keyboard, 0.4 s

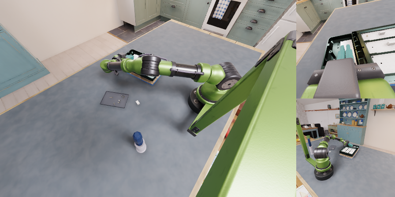R -119 467 654, 52 30 80, 84 0 -55, 6. Camera 533, 0 84 55, 100 0 0

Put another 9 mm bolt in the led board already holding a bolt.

> d7 r22 w3 k17 q1 j9 x6
